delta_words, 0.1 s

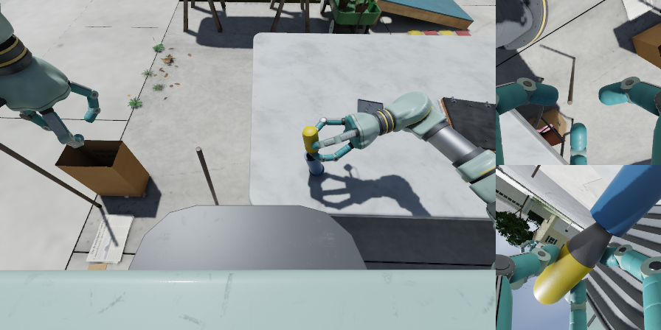R 173 451 333, -93 31 -18, 22 8 -97, 42, tips 0 -30 146, 24 17 145, -23 13 145. L -346 342 290, 0 100 0, -100 0 0, 44, tips 0 30 133, 26 -15 132, -26 -15 133. Base. Head 0 59. Camera 1372, 0 85 52, 100 0 0

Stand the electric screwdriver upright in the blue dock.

R right 21 up 4 away 4 tipnear 1 tipleft 7 close 15t501540476i476468479m508476491 L right 0 close 1t500500500i500500500m500500500 B500500500
